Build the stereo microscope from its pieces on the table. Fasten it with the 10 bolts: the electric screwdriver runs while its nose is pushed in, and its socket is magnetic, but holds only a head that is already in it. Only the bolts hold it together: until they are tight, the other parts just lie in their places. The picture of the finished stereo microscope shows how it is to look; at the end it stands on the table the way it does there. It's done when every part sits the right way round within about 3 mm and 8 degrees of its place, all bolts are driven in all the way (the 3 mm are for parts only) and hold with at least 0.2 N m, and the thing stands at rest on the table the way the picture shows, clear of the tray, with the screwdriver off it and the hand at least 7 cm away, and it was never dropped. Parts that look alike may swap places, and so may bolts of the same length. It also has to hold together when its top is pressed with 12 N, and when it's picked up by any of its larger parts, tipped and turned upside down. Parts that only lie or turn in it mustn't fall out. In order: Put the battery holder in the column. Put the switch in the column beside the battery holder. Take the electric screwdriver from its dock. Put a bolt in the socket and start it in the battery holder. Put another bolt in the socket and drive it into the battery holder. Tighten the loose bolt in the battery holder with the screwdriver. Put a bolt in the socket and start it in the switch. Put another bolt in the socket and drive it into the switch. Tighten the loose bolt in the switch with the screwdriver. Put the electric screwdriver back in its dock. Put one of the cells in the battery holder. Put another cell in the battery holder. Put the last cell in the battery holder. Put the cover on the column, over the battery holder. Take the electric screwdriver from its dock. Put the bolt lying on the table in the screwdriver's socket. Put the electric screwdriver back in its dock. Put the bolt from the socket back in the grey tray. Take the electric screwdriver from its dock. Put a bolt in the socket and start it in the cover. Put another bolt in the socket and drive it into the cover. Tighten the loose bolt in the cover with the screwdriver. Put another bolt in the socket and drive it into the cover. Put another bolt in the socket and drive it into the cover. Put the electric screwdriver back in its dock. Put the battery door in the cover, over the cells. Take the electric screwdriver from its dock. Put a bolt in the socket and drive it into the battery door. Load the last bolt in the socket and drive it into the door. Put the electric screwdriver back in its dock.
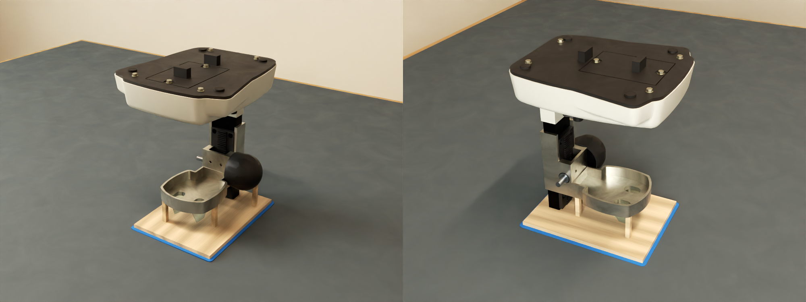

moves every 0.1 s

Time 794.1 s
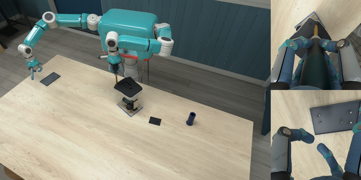C547 R299737525500600500600500502012t500487611i592500612m500512611r404500609e339656579 L466681464499600502421498561022t500517623i517500622m500481623r481500623e538643467

L499496501t499476485i470501480m496534475r533501477
L499495501t499476485i470501480m496534475r533501477
L499495501t499476485i470501480m496534475r533501477
L500494502t499476485i470501480m496534475r533501477
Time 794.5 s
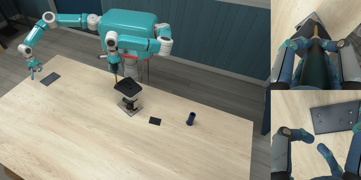C547 R299737525500600500600500502012t500487611i592500612m500512611r404500609e339656579 L465681463499600502421498561022t500517623i517500622m500481623r481500623e537643468

L501491502t499476485i470501480m496534475r533501477
L501488501t499476485i470501480m496534475r533501477
L501486501t499476485i470501480m496534475r533501477
L500486501t499476485i470501480m496534475r533501477
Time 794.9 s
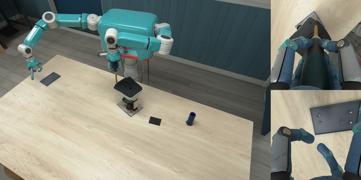C547 R299737525500600500600500502012t500487611i592500612m500512611r404500609e339656579 L465677464499600502421498561022t500517623i517500622m500481623r481500623e537641468

L500490501t499476485i470501480m496534475r533501477
Lt499476485i470501480m496534475r533501477
Lt499476485i470501480m496534475r533501477
Lt499476485i470501480m496534475r533501477
Lt499476485i470501480m496534475r533501477
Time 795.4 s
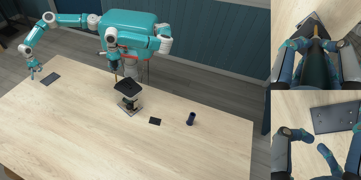C547 R299737525500600500600500502012t500487611i592500612m500512611r404500609e339656579 L465675464499600502421498561022t500517623i517500622m500481623r481500623e536640468

Lt499476485i470501480m496534475r533501477
Lt499476485i470501480m496534475r533501477
Lt499476485i470501480m496534475r533501477
Lt499476485i470501480m496535475r533501477
Lt499476485i470501480m496535475r533501477
Lt499476485i470501480m496534475r533501477
Lt499476485i470501480m496534475r533501478
Lt499476485i470501480m496534475r533501477
Lt499476485i470501480m496535475r533501477
Lt499476485i470501480m496535475r533501477
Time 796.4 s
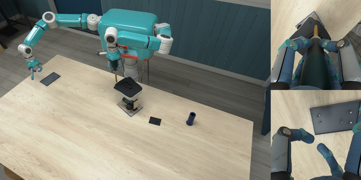C547 R299737525500600500600500502012t500487611i592500612m500512611r404500609e339656579 L465675464499600502421498561022t500517623i517500622m500481623r481500623e536640468

Lt499476485i470501480m496535475r533501478
Lt499476485i470501480m496534475r533501478
Lt499476485i470501480m496535475r533501477
Lt499476485i470501480m496535475r533501477
Lt499476485i470501480m496535475r533501477
Lt499476485i470501480m496535475r533501478
Lt499476485i470501480m496535475r533501478
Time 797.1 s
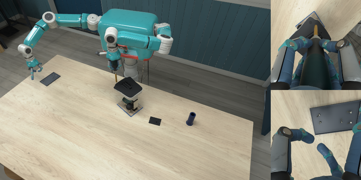C547 R299737525500600500600500502012t500487611i592500612m500512611r404500609e339656579 L465675464499600502421498561022t500517623i517500622m500481623r481500623e536640468

Lt499476485i470501480m496535475r533501478
Lt499476485i470501480m496535475r533501477
Lt499476485i470501480m496535475r533501477
Lt499476485i470501480m496535475r533501478
Lt499476485i470501480m496535475r533501478
Lt499476485i470501480m496535475r533501478
Lt499476485i470501480m496535475r533501478
Lt499476485i470501480m496535475r533501478
Lt499476485i470501480m496535475r533501478
Lt499476485i470501480m496535475r533501478
Lt499476485i470501480m496535475r533501478
Lt499476485i470501480m496535475r533501478
Lt499476485i470501480m496535475r533501478
Lt499476485i470501480m496535475r533501478
Lt499476485i470501480m496535475r533501478
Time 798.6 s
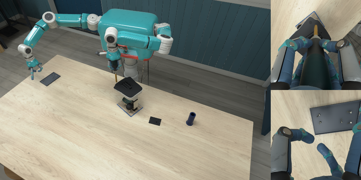C547 R299737525500600500600500502012t500487611i592500612m500512611r404500609e339656579 L465675464499600502421498561022t500517623i517500622m500481623r481500623e536640468

Lt499476485i470501480m496535475r533501478
Lt499476485i470501480m496535475r533501478
Lt499476485i470501480m496535475r533501478
Lt499476485i470501480m496535475r533501478
Lt499476485i470501480m496535475r533501478
Lt499476485i470501480m496535475r533501478
Lt499476485i470501480m496535475r533501478
Lt499476485i470501480m496535475r533501478
Lt499476485i470501480m496535475r533501478
Lt499476485i470501480m496535475r533501478
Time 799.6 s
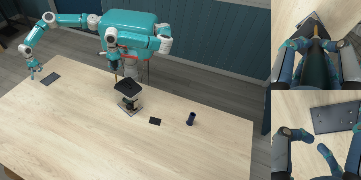C547 R299737525500600500600500502012t500487611i592500612m500512611r404500609e339656579 L465675464499600502421498561022t500517623i517500622m500481623r481500623e536640468

Lt499476485i470501480m496535474r533501477
Lt499476485i470501480m496535474r533501477
Lt499476485i470501480m496535475r533501478
Lt499476485i470501480m496535475r533501478
Lt499476485i470501480m496535475r533501478
Lt499476485i470501480m496535474r533501477
Lt499476485i470501480m496535474r533501477
Lt499476485i470501480m496535475r533501478
Lt499476485i470501480m496535475r533501478
Lt499476485i470501480m496535475r533501478
Lt499476485i470501480m496535474r533501477
Lt499476485i470501480m496535474r533501477
Lt499476485i470501480m496535475r533501478
Lt499476485i470501480m496535475r533501478
Lt499476485i470501480m496535475r533501478
Lt499476485i470501480m496535474r533501477
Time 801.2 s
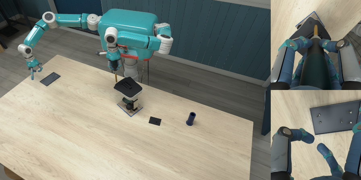C547 R299737525500600500600500502012t500487611i592500612m500512611r404500609e339656579 L465675464499600502421498561022t500517623i517500622m500481623r481500623e536640468

Lt499476485i470501480m496535474r533501477
Lt499476485i470501480m496535474r533501477
Lt499476485i470501480m496535475r533501478
Lt499476485i470501480m496535475r533501478
Lt499476485i470501480m496535474r533501477
Lt499476485i470501480m496535474r533501477
Lt499476485i470501480m497535474r533501477
Lt499476485i470501480m497535475r533501478
Lt499476485i470501480m497535475r533501478
Lt499476485i470501480m497535474r533501477
Lt499476485i470501480m497535474r533501477
Lt499476485i470501480m497535474r533501477
Lt499476485i470501480m497535475r533501478
Lt499476485i470501480m497535475r533501478
Lt499476485i470501480m497535474r533501477
Lt499476485i470501480m497535474r533501477
Lt499476485i470501480m497535474r533501477
Lt499476485i470501480m497535474r533501477
Lt499476485i470501480m497535474r533501477
Lt499476485i470501480m497535474r533501477
Lt499476485i470501480m497535474r533501477
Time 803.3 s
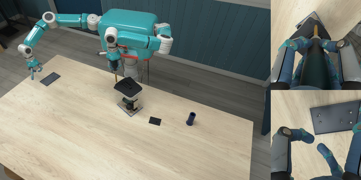C547 R299737525500600500600500502012t500487611i592500612m500512611r404500609e339656579 L465675464499600502421498561022t500517623i517500622m500481623r481500623e536640468

Lt499476485i470501480m497535474r533501477
Lt499476485i470501480m497535474r533501477
Lt499476485i470501480m497535474r533501477
Lt499476485i470501480m497535474r533501477
Lt499476485i470501480m497535474r533501477
Lt499476485i470501480m497535474r533501477
Lt499476485i470501480m497535474r533501477
Lt499476485i470501480m497535474r533501477
Lt499476485i470501480m497535474r533501477
Lt499476485i470501480m497535474r533501477
Lt499476485i470501480m497535474r533501477
Lt499476485i470501480m497535474r533501477
Lt499476485i470501479m497535474r533501477
Lt499476485i470501479m497535474r533501477
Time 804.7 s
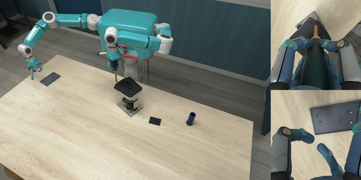C547 R299737525500600500600500502012t500487611i592500612m500512611r404500609e339656579 L465675464499600502421498561022t500517623i517500622m500481623r481500623e536640468

Lt499476485i470501480m497535474r533501477
Lt499476485i470501480m497535474r533501477
Lt499476485i470501480m497535474r533501477
Lt499476485i470501480m497535474r533501477
Lt499476485i470501479m497535474r533501477
Lt499476485i470501479m497535474r533501477
Lt499476485i470501480m497535474r533501477
Lt499476485i470501480m497535474r533501477
Lt499476485i470501480m497535474r533501477
Lt499476485i470501479m497535474r533501477
Lt499476485i470501479m497535474r533501477
Lt499476485i470501480m497535474r533501477
Lt499476485i470501480m497535474r533501477
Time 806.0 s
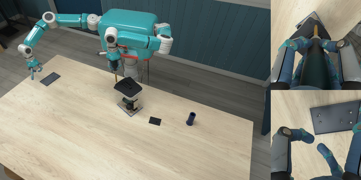C547 R299737525500600500600500502012t500487611i592500612m500512611r404500609e339656579 L465675464499600502421498561022t500517623i517500622m500481623r481500623e536640468

Lt499476485i470501480m497535474r533501477
Lt499476485i470501479m497535474r533501477
Lt499476485i470501479m497535474r533501477
Lt499476485i470501480m497535474r533501477
Lt499476485i470501480m497535474r533501477
Lt499476485i470501480m497535474r533501477
Lt499476485i470501480m497535474r533501478
Lt499476485i470501480m497535474r533501478
Lt499476485i470501480m497535474r533501477
Lt499476485i470501480m497535474r533501477
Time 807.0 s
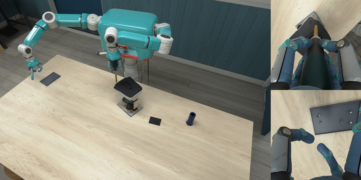C547 R299737525500600500600500502012t500487611i592500612m500512611r404500609e339656579 L465675464499600502421498561022t500517623i517500622m500481623r481500623e536640468

Lt499476485i470501480m497535474r533501477
Lt499476485i470501480m497535474r532501478
Lt499476485i470501480m497535474r532501478
Lt499476485i470501480m497535474r533501478
Lt499476485i470501480m497535474r533501478
Lt499476485i470501480m497535474r533501477
Lt499476485i470501480m497535474r533501477
Lt499476485i470501480m497535474r533501478
Lt499476485i470501480m497535474r532501478
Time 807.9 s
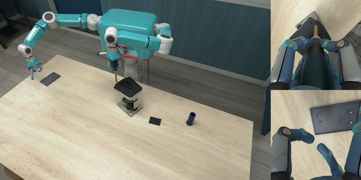C547 R299737525500600500600500502012t500487611i592500612m500512611r404500609e339656579 L465675464499600502421498561022t500517623i517500622m500481623r481500623e536640468

Lt499476485i470501480m497535474r532501478
Lt499476485i470501480m497535474r533501478
Lt499476485i470501480m497535474r533501478
Lt499476485i470501480m497535474r533501478
Lt499476485i470501480m497535474r533501477
Lt499476485i470501480m497535474r533501477
Lt499476485i470501480m497535474r532501478
Lt499476485i470501480m497535474r532501478
Lt499476485i470501480m497535474r532501478
Lt499476485i470501480m497535474r533501478
Lt499476485i470501480m497535474r533501478
Lt499476485i470501480m497535474r533501478
Lt499476485i470501480m497535474r532501478
Lt499476485i470501480m497535474r532501478
Lt499476485i470501480m497535474r533501478
Lt499476485i470501480m497535474r533501478
Lt499476485i470501480m497535474r533501478
Lt499476485i470501480m497535474r532501478
Lt499476485i470501480m497535474r532501478
Lt499476485i470501480m497535474r532501478
Lt499476485i470501480m497535474r533501478
Lt499476485i470501480m497535474r533501478
Lt499476485i470501480m497535474r532501478
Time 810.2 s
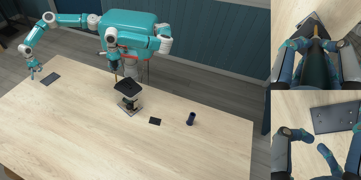C547 R299737525500600500600500502012t500487611i592500612m500512611r404500609e339656579 L465675464499600502421498561022t500517623i517500622m500481623r481500623e536640468

Lt499476485i470501480m497535474r532501478
Lt499476485i470501480m497535474r532501478
Lt499476485i470501480m497535474r533501478
Lt499476485i470501480m497535474r533501478
Lt499476485i470501480m497535474r532501478
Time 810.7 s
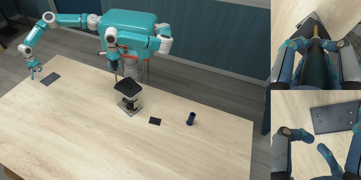C547 R299737525500600500600500502012t500487611i592500612m500512611r404500609e339656579 L465675464499600502421498561022t500517623i517500622m500481623r481500623e536640468

Lt499476485i470501480m497535474r532501478
Lt499476485i470501480m497535474r532501478
Lt499476485i470501480m497535474r532501478
Lt499476485i470501480m497535474r532501478
Lt499476485i470501480m497535474r532501478
Lt499476485i470501480m497535474r532501478
Lt499476485i470501480m497535474r532501478
Lt499476485i470501480m497535474r532501478
Lt499476485i470501480m497535474r532501478
Lt499476485i470501480m497535474r532501478
Lt499476485i470501480m497535474r532501478
Lt499476485i470501480m497535474r532501478
Lt499476485i470501480m497535474r532501478
Lt499476485i470501480m497535474r532501478
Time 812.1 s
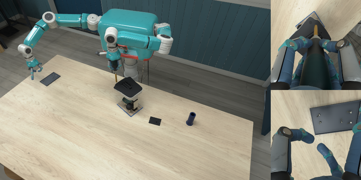C547 R299737525500600500600500502012t500487611i592500612m500512611r404500609e339656579 L465675464499600502421498561022t500517623i517500622m500481623r481500623e536640468

Lt499476485i470501480m497535474r532501478
R505496501 L505496501t499476485i470501480m497535474r532501478e506496500
R513491500 L512495502t499476485i470501480m497535474r532501478e514490501
R525483499 L525491504t499476485i470501480m497535474r532501478
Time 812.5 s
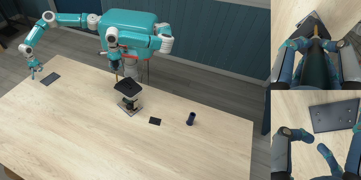C547 R302736524500600500600500502012t500487611i592500612m500512611r404500609e339654580 L467675464499600502421498561022t500517623i517500622m500481623r481500623e539638469

R537476500 L538488506t499476485i470501480m497535474r532501478
R546472499 L547487506t499476485i470501480m497535474r532501478e544493503
R551471500 L551489506499500499500t499476485i470501480m497535474r532501478
R550470500 L552490507t499476485i470502480m497535474r532501478
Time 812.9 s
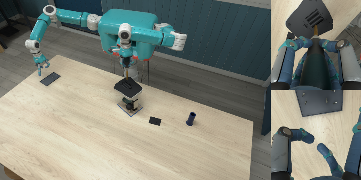C547 R320726524500600500600500502012t500487611i592500612m500512611r404500609e340647589 L486671466499600501421499561022t500517623i517500622m500481623r481500623e557635470

R549470499 L553491508t499476485i470502480m497535474r532501478
R550470499 L554491507t499476485i470502480m497535474r532501478
R552471499 L555491506500500499500t499476485i470502480m497535474r532501478
R551473499 L553491506t499476485i470502480m497535474r532501478
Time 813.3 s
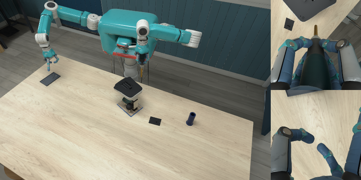C547 R339715523500600500600500502012t500487611i592500612m500512611r404500609e341643594 L507669468499600500421499561022t500517623i517500622m500481623r481500623e579636476

R550473500 L551490506500500499500t499476485i470502480m497535474r532501478
R549473500 L548491505t499476485i470502480m497535474r532501478e541498528
R550472499 L546492505t499476485i470502480m497535474r532501478
R550473499 L538494504500500499500t499476485i470502480m497535474r532501478
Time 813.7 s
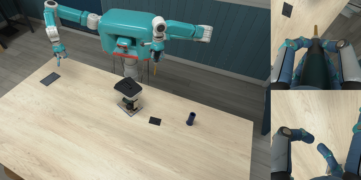C547 R364702523500600500600500502012t500487611i592500612m500512611r404500609e342640591 L531666471500600500421500561022t500517623i517500622m500481623r482500623e597636488

R548475501e503490483 L527496502t499476485i470502480m497535474r532501478
R539479501 L514497501t499476485i470502480m497535474r532501478
R527485500 Lt499476485i470502480m497535474r532501478
R515491499 L500497500t499476485i470502480m497535474r532501478
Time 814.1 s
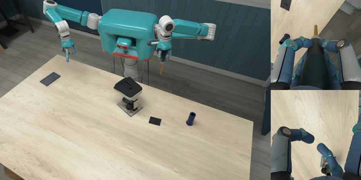C547 R381694523500600500600500502012t500487611i592500612m500512611r404500609e343637585 L538665472501600500421500561022t500517623i517500622m500481623r482500623e603637493

Lt499476485i470502480m497535474r532501478
R501498501 Lt499476485i470502480m497535474r532501478
Lt499476485i470502480m497535474r532501478
Lt499476485i470502480m497535474r532501478
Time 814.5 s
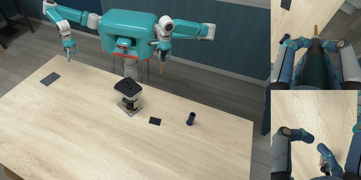C547 R382693523500600500600500502012t500487611i592500612m500512611r404500609e343636584 L538665471501600500421501561022t500517623i517500622m500481623r482500623e603637493

Rt500499501m500501501 Lt499476485i470502480m497535474r532501478
Rt500490508m500510508 Lt499476485i470502480m497535474r532501478
Rt500470515m500530515 Lt499476485i470502480m497535474r532501478
Rt500453513m500545513 Lt499476485i470502480m497535474r532501478
Rt500453505m500551505 Lt499476485i470502480m497535474r532501478
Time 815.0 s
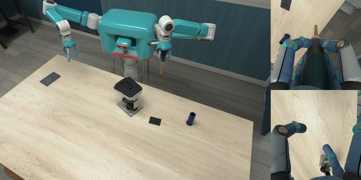C547 R382693523500600500600500502046t500469623i592500612m500529622r404500609e343636584 L538665471501600500421501561022t500517623i517500622m500481623r482500623e603637493

Rt500470499m500536498 Lt499476485i470502480m497535474r532501478
Rt500484496 Lt499476485i470502480m497535474r532501478
Rt500493498 Lt499476485i470502480m497535474r532501478
Lt499476485i470502480m497535474r532501478
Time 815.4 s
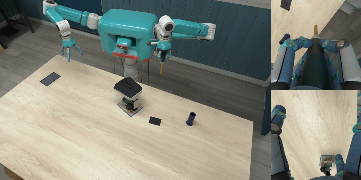C547 R382693523500600500600500502126t500430624i592500612m500571624r404500609e343636584 L538665471501600500421501561022t500517623i517500622m500481623r482500623e603637493

Lt499476485i470502480m497535474r532501478
R501498499 L502497502t499476485i470502480m497535474r532501478 B500500508
R504498493500498500500 L508497505499498500500t499476485i470502480m497535474r532501478 B499500524
R510498484500495500500 L518498511499495500500t499476485i470502480m497535474r532502478 B497500542
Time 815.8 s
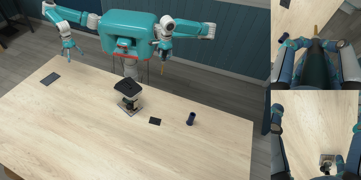C547 R384693519500600500600500506126t500427623i592500612m500572623r404500609e343636578 L542665474501600500419501558022t500517623i517500622m500481623r482500623e606636498

R515498479500493500500 L524498515500494500500t499476485i470502480m497535474r532502478 B497501553
R515499481500494500500 L522498513500495500500t499476485i470502480m497535474r532502478 B497503556
R510499488 L513498506500497500500t499476485i470502480m497535474r532502478 B497504551
R503499499 L503497501t499476485i470502480m497535474r532502478 B498506538
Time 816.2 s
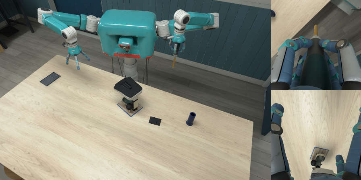C547 R399693499500600501596500528126t500427623i592500612m500572623r404500609e346636549 L563665490501600500408501539022t500517623i517500622m500481623r482500623e619637528

R494498510499503500500 L492497493500503500500t499476485i470502480m497535474r532502478 B500508519
R487499517500506500500 L485498484500506500500t499476485i470502480m497535474r532502478
R486499518500506500500 L484497484500506500500t499476485i470502480m497535474r532502478
R491498515500504500500 L489496491500504500500t499476485i470502480m497535474r532502478
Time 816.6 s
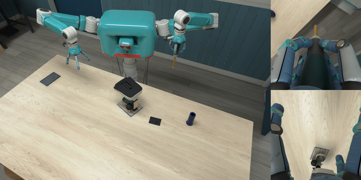C547 R397693502500600500597500524126t500427623i593500612m500572623r404500609e344636551 L561665488501600500409501542022t500517623i517500622m500481623r482500623e618637526

R496498509500502500500 L494497496t499476485i470502480m497535474r532502478
R498498504500501500500 L498498497500501500500t499476485i470502480m497535474r532502478
L499498499t499476485i470502480m497535474r532502478
Lt499476485i470502480m497535474r532502478
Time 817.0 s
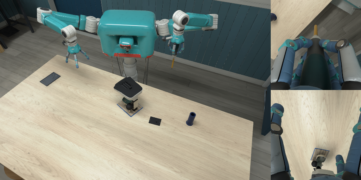C547 R396693505500600500597500523126t500427623i593500612m500572623r404500609e343636555 L559665487501600500410501544022t500517623i517500622m500481623r482500623e616637523

Lt499476485i470502480m497535474r532502478
Lt499476485i470502480m497535474r532502478
Lt499476485i470502480m497535474r532502478 B500500500
R500499501 L500498501t499476485i470502480m497535474r532502478
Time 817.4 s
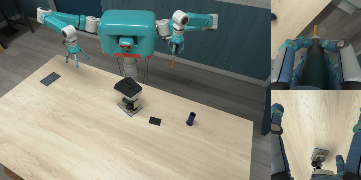C547 R396693505500600500597500523126t500427623i593500612m500572623r404500609e343636555 L559665487501600500410501544022t500517623i517500622m500481623r482500623e616637524

Lt499476485i470502480m497535474r532502478
Lt499476485i470502480m497535474r532502478
L499498498t499476485i470502480m497535474r532502478
Lt499476485i470502480m497535474r532502478
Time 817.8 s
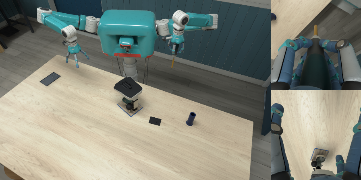C547 R396693505500600500597500523126t500427623i593500612m500572623r404500609e343636555 L559665487501600500410501544022t500517623i517500622m500481623r482500623e616637524

Lt499476485i470502480m497535474r532502478
R501498501t500505500m500495500 L500498501t499476485i470502480m497535474r532502478
R507498497500499500500t500512500m500488500 L499503497t499476485i470502480m497535474r532502478
R516499492500497500500t500512500m500488500 L498511491t499476485i470502480m497535474r532502478
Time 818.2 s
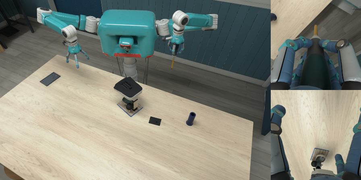C547 R397693504500600500597500523122t500432624i593500611m500567623r404500609e344636553 L559666486501600500410501544022t500517623i517500622m500481623r482500623e616637523

R530499484500495500500t500510500m500489500 L496521482t499476485i470502480m497535474r532502478
R542500478500494500500t500507500m500489500 L495530474t499476485i470502480m497535474r532502478
R549502475500493500500t500506500m500489500 L495536469t499476485i470502480m497535474r532502478
R551503474500492500500t500505500m500489500 L496538469t499476485i470502480m497535474r532502478
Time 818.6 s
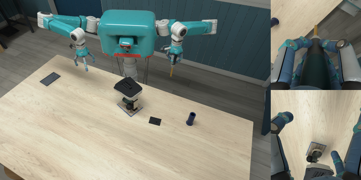C547 R411694497500600501595500530099t500443624i593500611m500555623r404500609e353636534 L557677478501600500410501544022t500517623i517500622m500481623r482500623e614643517

R550503474499492500500t500506500m500489500e538498453 L496537470t499476485i470502480m497535474r532502478
R548503475499492499500t500507500m500488500 L495537470t499476485i470502480m497535474r532502478
R548503474499492499500t500508500i503500497m500488500 L494538469t499476485i470502480m497535474r532502478
R548504474500492500500t500508500m500488500 L494539470t499476485i470502480m497535474r532502478e487518480
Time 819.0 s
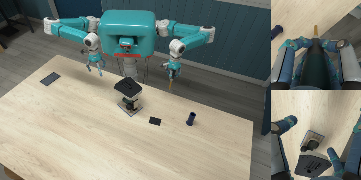C547 R435696484500600500590500543075t500452624i593500611m500540623r404500609e370636515 L555697462501600501410500544022t500517623i517500622m500481623r482500623e610651508

R549503474500492500500t500508500m500488500 L494538470500501499500t499476485i470502480m497535474r532502478
R550503474499492500500t500508500m500487500 L496537471t499476485i470502480m497535474r532502478
R548503476499492499500t500512500m500489500 L496535476499500500500t499476485i470502480m497535474r532502478
R548502477499492499500t500513500m500494500 L497533480t499476485i470502480m497535474r532502478
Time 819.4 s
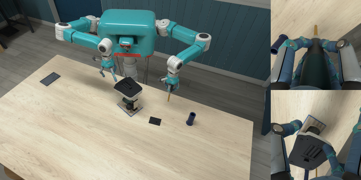C547 R456698472500600501584500554051t500462624i593500612m500527624r404500609e391639503 L553714449502600501410501544022t500517623i517500622m500481623r482500623e604660500

R548502478499492500500t500513500m500496500 L499528488t499476485i470502480m497535474r532502478
R549503478499492500500t500504499m500495499 L501523494t499476485i470502480m497535474r532502478
R548503478499493500500t500509496i502500498m500485493r502500501 L501519498t499476485i470502480m497535474r532502478
R545501479499493500500t500515493i499500501m500476488r504500504 L500516500t499476485i470502480m497535474r532502478
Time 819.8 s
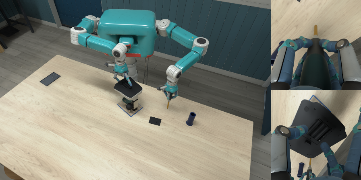C547 R477700462500600501578500563033t500473623i592500612m500519622r404500609e415643498 L553726445501600501410501544022t500517623i517500622m500481623r482500623e601666498

R533499483499495499500t500515494i497500503r505500504 L500511500t499476485i470502480m497535474r532502478
R521499488499497499500t500508497i495500503m500490495r505500504 L501506501t499476485i470502480m497535474r532502478
R509499493t500493505i504500497m500518508r497500497 Lt499476485i470502480m497535474r532502478
R503499498500499500500i506500495m500521510 L500498501t499476485i470502480m497535474r532502478
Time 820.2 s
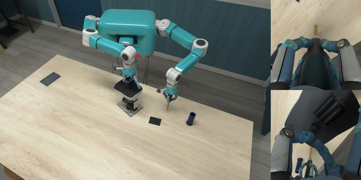C547 R488701456500600500574500567005t500486618i589500615m500504615r409500613e429646499 L553731445501600500410501544022t500517623i517500622m500481623r482500623e601668498

R500498501i508500494 Lt499476485i470502480m497535474r532502478
Lt499476485i470502480m497535474r532502478
Lt499476485i470502480m497535474r532502478
Rt500499500 Lt499476485i470502480m497535474r532502478
